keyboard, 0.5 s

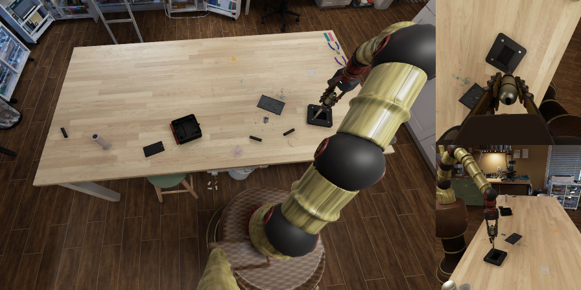R 540 788 595, 0 100 0, 38 0 -92, 32. Base. Camera 975, 0 91 42, 100 0 0

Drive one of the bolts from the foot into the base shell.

> a5 f6 s3 x32
